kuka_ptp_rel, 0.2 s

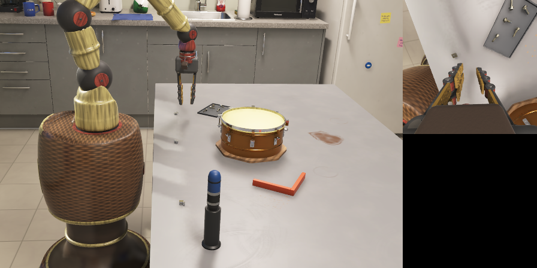R joints -31 -15 43 108 -1 44 -52, 376 205 84, 1 0 -100, 99 -13 1, 32. Torso joints 67. Base. Camera 264 -1623 694, 9 92 -39, 100 -8 3

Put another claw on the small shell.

PTP_REL {A1 -4.03, A2 0.02, A3 1.25, A4 1.17, A5 -0.09, A6 -2.36, A7 -6.66}
